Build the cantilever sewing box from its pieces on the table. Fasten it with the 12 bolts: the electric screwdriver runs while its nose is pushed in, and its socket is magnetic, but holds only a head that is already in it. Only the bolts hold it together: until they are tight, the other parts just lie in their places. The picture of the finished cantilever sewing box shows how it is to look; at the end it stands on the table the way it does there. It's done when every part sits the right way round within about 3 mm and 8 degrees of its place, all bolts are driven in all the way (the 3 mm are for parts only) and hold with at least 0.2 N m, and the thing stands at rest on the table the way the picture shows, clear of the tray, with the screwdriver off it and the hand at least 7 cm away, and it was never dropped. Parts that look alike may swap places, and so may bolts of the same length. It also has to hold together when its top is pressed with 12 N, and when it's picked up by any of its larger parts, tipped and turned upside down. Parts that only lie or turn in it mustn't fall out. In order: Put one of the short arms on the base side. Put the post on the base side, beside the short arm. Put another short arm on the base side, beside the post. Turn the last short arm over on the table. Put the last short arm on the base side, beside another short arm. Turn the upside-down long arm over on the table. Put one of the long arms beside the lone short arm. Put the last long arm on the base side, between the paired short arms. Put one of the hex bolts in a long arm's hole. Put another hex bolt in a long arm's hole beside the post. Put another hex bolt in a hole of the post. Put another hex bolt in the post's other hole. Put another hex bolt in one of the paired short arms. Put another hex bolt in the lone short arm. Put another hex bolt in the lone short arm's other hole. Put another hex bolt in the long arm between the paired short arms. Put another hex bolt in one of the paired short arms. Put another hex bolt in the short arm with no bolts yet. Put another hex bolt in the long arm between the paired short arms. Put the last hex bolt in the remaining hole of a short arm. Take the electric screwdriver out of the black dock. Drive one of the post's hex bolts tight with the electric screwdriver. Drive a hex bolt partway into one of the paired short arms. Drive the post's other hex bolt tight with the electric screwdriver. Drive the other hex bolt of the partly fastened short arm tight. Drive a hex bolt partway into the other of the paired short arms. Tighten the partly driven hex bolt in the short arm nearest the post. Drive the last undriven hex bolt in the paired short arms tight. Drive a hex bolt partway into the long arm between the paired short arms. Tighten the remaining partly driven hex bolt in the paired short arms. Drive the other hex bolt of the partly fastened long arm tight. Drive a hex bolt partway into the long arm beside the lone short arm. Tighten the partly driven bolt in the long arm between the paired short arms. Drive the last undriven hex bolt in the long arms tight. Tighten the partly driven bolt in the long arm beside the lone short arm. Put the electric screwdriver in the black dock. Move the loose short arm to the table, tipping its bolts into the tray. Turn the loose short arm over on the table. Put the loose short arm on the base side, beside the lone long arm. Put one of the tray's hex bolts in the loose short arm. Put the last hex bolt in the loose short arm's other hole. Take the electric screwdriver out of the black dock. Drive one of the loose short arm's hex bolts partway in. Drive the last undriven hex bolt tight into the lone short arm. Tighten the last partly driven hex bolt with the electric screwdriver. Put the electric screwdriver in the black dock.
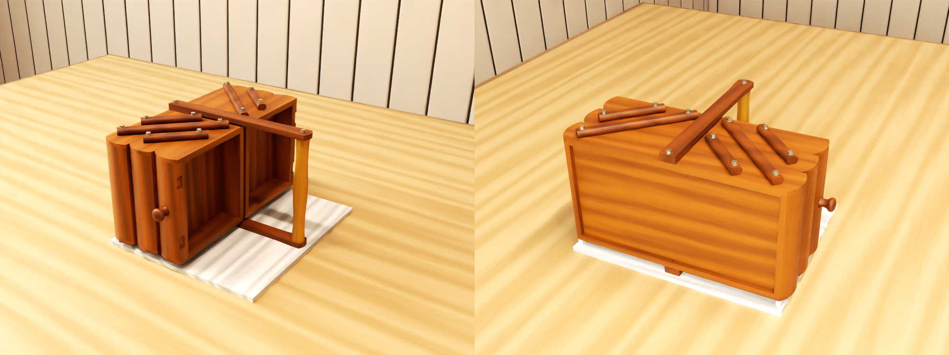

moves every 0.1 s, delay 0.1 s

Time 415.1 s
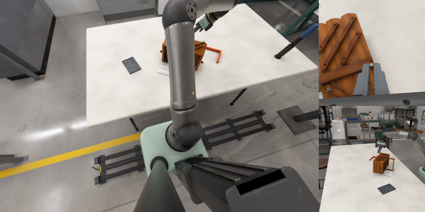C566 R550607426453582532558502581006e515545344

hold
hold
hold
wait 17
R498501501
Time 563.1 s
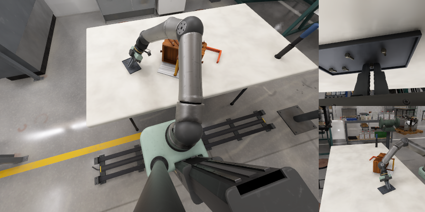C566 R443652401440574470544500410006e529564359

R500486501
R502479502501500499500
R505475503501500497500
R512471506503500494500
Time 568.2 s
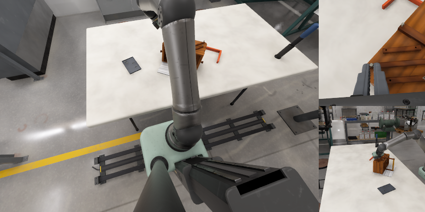C566 R517608435559576527542500409006e512539338

R502502502
R501502501
R501502500
R501502500
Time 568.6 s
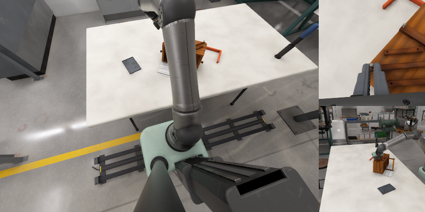C566 R518609436559576527542500409006e512540338

R500501500
R500501500
R500501499
hold
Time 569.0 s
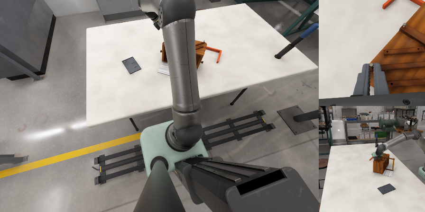C566 R518610436559576527542500409006e512540338

hold
hold
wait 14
R500502500
R500504500
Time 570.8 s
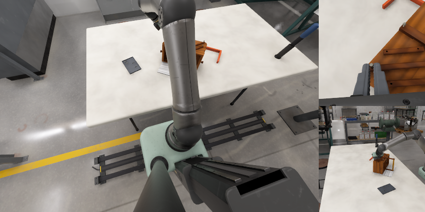C566 R518611436559576527542500409006e512540338

R500506500e500507501
R499505500
R500502500
R500500500
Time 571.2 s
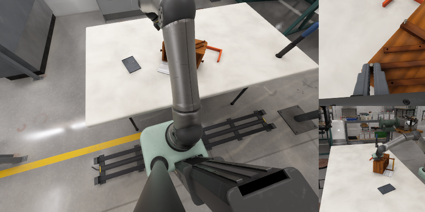C566 R518610436559576527542500409006e512540338

hold
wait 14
R501500500
hold
R501499500
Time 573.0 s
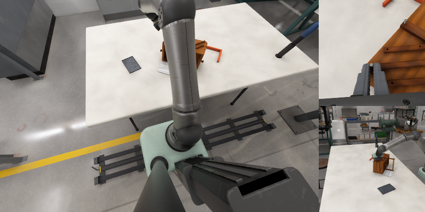C566 R518611436559576527542500409006e512540338

hold
R501500500
hold
hold
hold
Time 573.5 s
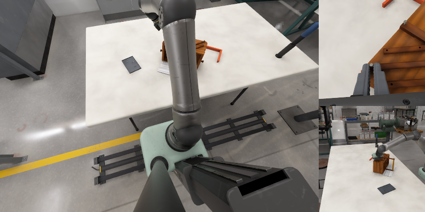C566 R518611436559576527542500409006e512540338

hold
hold
hold
hold
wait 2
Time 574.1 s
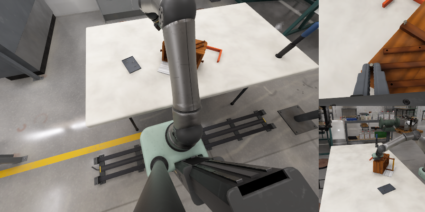C566 R518611436559576527542500409006e512540338

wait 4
R500501500
R500502500
R500503500e500506500
hold
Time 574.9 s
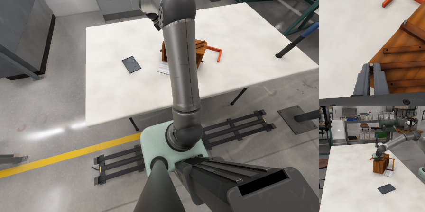C566 R518611436559576527542500409006e512540338

R500501500
hold
hold
hold
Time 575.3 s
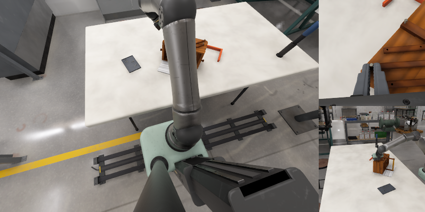C566 R518610436559576527542500409006e512540338

hold
hold
hold
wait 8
R500500500500500500515
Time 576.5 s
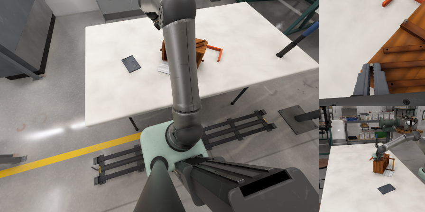C566 R518610436559576527542500409006e512540338

R500500500500500500507
R500500500
hold
hold
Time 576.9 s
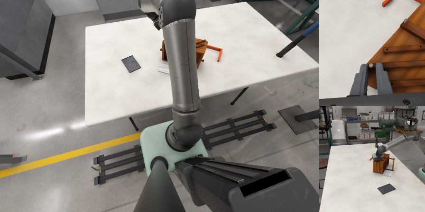C566 R518610436559576527542500409013e512540338

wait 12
R500498500
R500493500e500494501
R500489500e500488501
R500489500
hold
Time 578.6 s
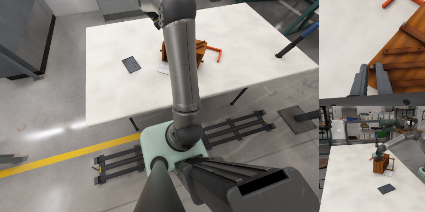C566 R518609436559576527542500409013e512540338

hold
hold
hold
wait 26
R500496500
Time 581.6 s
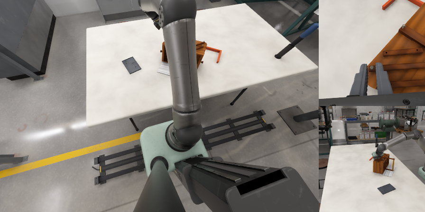C566 R518609436559576527542500409013e512539338

R500489500
R496485499498500502500
R489486497497499506500
R478493494495497512500
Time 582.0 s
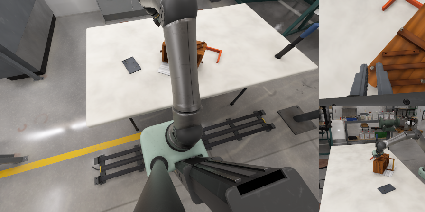C566 R516604435556579526542500409013e513538337

R468501490492496517500
R460510487489496521500
R455516484487496523500
R453518483487495524500
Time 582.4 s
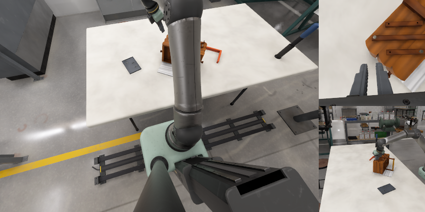C566 R500607430529595515548499412013e517539338

R454519484487495524500
R455520484486496523500
R456522485486496523500
R457523486486496522500
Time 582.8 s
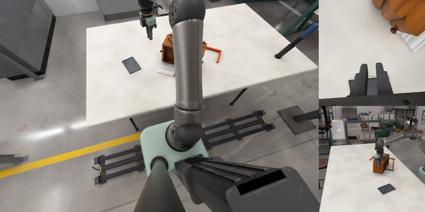C566 R480615423494600496554499416013e521544344

R459524487486496521500
R459526487486496521500
R462527486486496520500
R465528486487496518500
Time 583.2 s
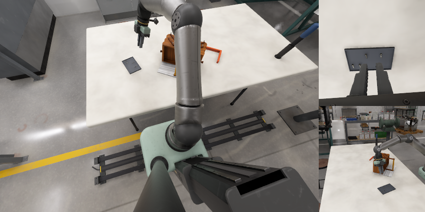C566 R460628416463589472560499420013e523555353

R470528488489497515500
R476527490491498512500
R481526493493498510500
R487524496495499507500
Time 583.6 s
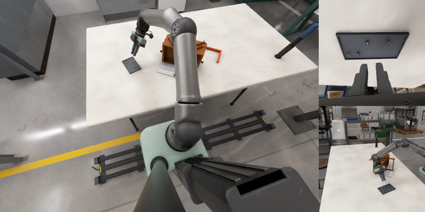C566 R451638412451578460563500422013e524568360

R492522497497500504500
R496518498498500502500
R499514499
R500509500
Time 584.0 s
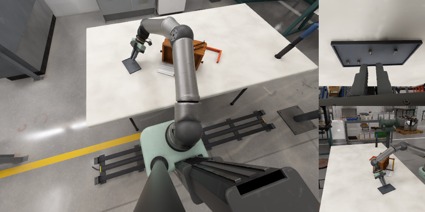C566 R449647411448574457563499422013e523574363

R500504500
hold
hold
hold
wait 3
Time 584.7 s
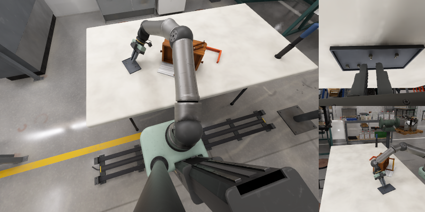C566 R449647412448574458563499422013e523574363

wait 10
R500501500
R500502500
R500504500
R500505500500501500500
R500505500
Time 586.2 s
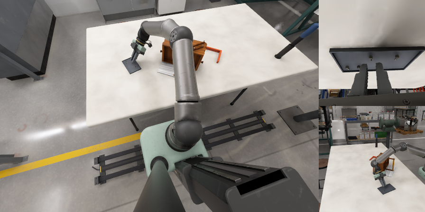C566 R449649412448574458562499422013e523575363

R500504500
R500504500
R500504500
R500503500
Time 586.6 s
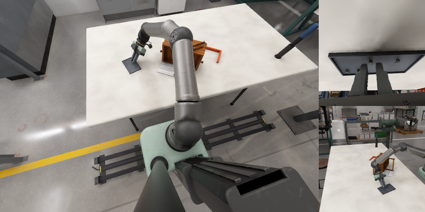C566 R449651412448574458562499422013e524576364

R500502500
R500502500
hold
hold
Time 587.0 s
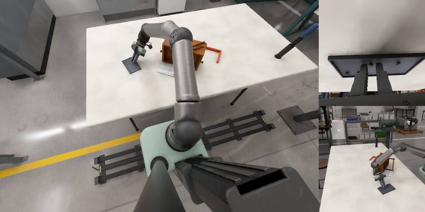C566 R449651412448574458562499422013e524576364

R500500500
R500501501
hold
R500501500
R500501499
hold
R500502500
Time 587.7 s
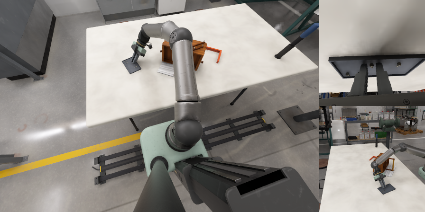C566 R449652412448574458562500422013e524576364

hold
R500500500
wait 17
R500500500500500500487
hold
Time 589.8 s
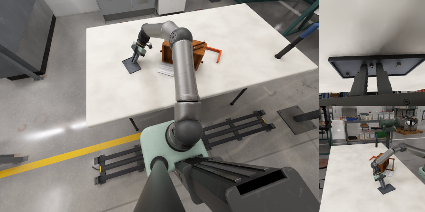C566 R449652412448574458562499422011e523576364

hold
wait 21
R500499500
R500493500
R500486500
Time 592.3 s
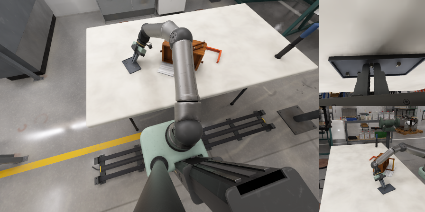C566 R449650412448574458562499422006e524576364

R502479501501501499500
R506474501503501497500
R513469502505501494500
R520466504508502490500
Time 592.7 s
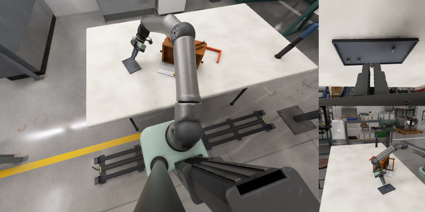C566 R453638413452580464561500421006e525567360

R527466506511503485500
R531467507513503481500
R535470508514504479500
R538472509515504478500
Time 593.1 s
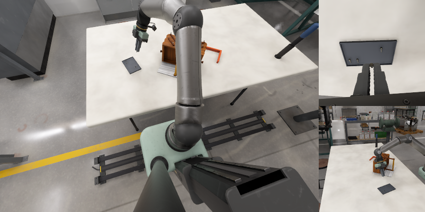C566 R468623416476596484556500417006e523549349

R541473509515504477500
R543475510515505475500
R545476510515505474500
R545477509515504474500
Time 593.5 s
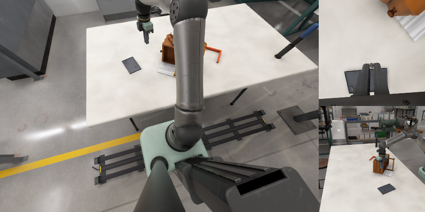C566 R484613419507600504551500414006e519537337

R543480508514504474500
R540483508513504476500
R536487507511504478500
R532492505509504480500
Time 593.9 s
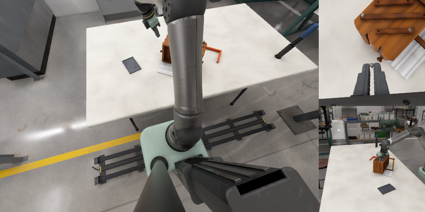C566 R502606423541588521545500411006e514533330

R526497505508503484500
R520502504506502487500
R512506502504501492500
R505510501501501496500
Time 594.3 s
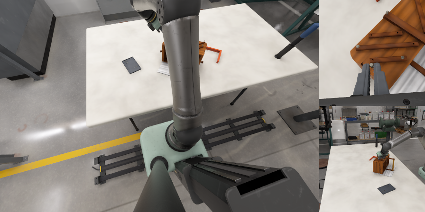C566 R511606424559576528542500409006e511533330

R502506500
R500503500500500500500
hold
hold
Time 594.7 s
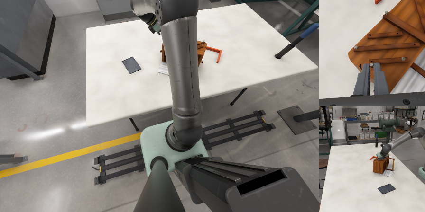C566 R511608424559576527542500409006e510533330

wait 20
R502501501
R505502502
R506502503
R505502502
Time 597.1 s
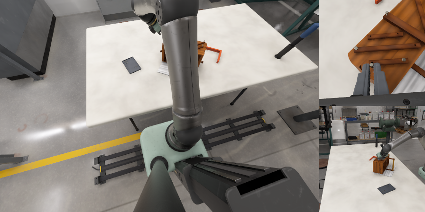C566 R512608425559576527542500409006e511533331

R504502502
R503502501
R502502501
R502502501
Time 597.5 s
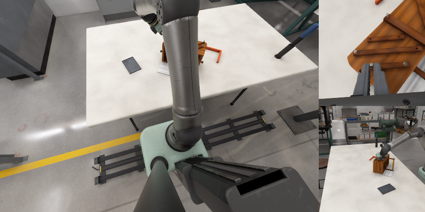C566 R514609426559576527542500409006e511534331

hold
R501501500
R501502500
hold
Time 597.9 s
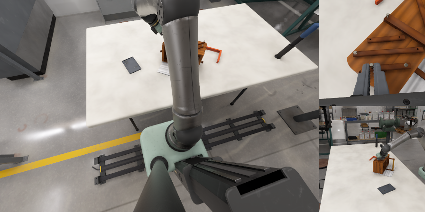C566 R514610426559576527542500409006e511534331

hold
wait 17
R499500500
hold
hold
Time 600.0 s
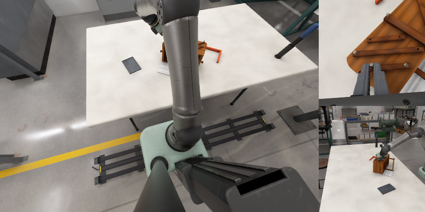C566 R514610426559576527542500409006e511534331

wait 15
R500503500
R500506500e500506500
R500507500
R500506499e501507499
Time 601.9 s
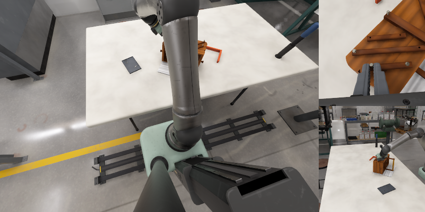C566 R514610426559576527542500409006e511534331

R500504500
hold
R500500500
hold
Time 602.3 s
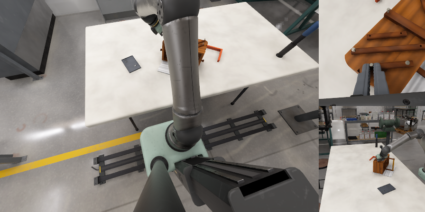C566 R514610426559576527542500409006e511534331

hold
hold
hold
hold
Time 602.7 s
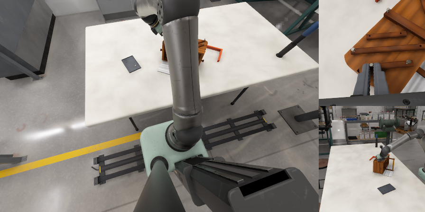C566 R514610426559576527542500409006e511534331

hold
hold
hold
hold
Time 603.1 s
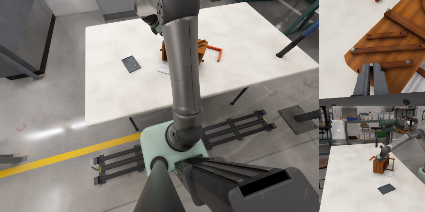C566 R514610426559576527542500409006e511534331

hold
hold
hold
hold
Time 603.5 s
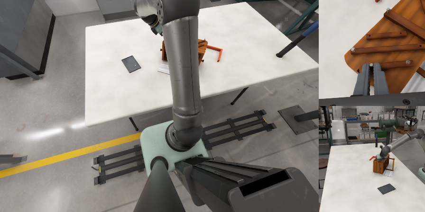C566 R514610426559576527542500409006e511534331

hold
R500500500500500500514
R500500500500500500507
hold
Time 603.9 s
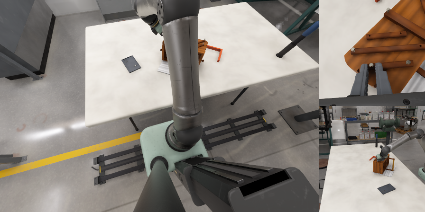C566 R514610426559576527542500409013e511534331

hold
hold
hold
hold
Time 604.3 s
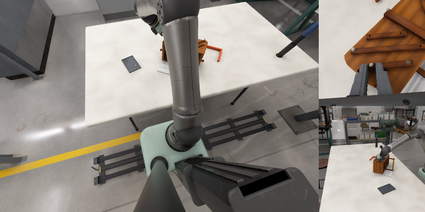C566 R514610426559576527542500409013e511534331

hold
hold
hold
hold
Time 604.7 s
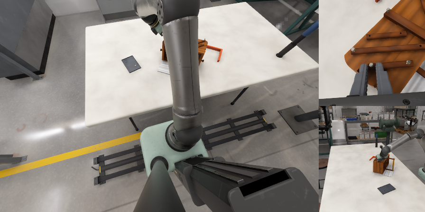C566 R514610426559576527542500409013e511534331

hold
hold
R500499500
R500496500
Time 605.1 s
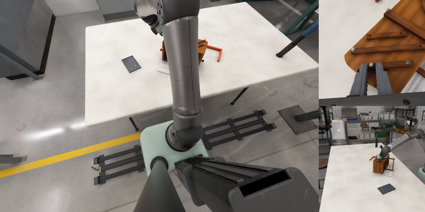C566 R514610426559576527542500409013e511534331

R500491500e500491500
R500489500
R500493500e499491501
hold
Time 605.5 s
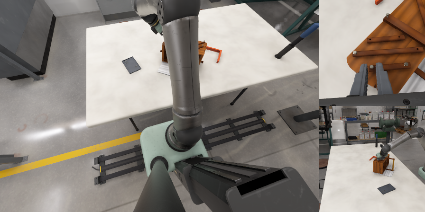C566 R514610426559576527542500409013e511534331

hold
hold
hold
hold
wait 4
